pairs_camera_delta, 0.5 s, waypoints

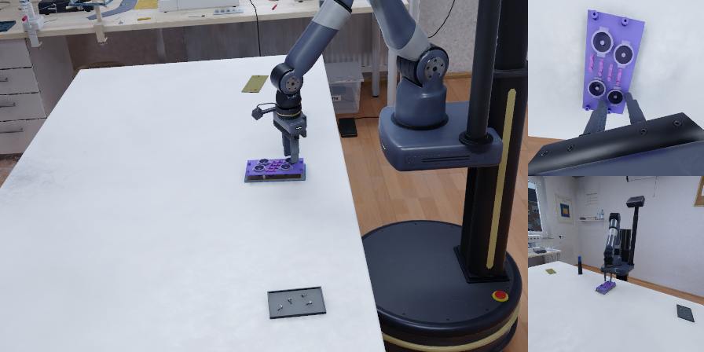R 75 -58 1768, 7 86 51, -40 -44 80, 34. Base. Camera 900, -8 -86 -51

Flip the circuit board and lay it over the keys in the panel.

position x=-5 y=-46 z=-27 rotation rx=+0.0 ry=+0.0 rz=+0.0 | base forward=+0 left=+0 turn_left=+0.0
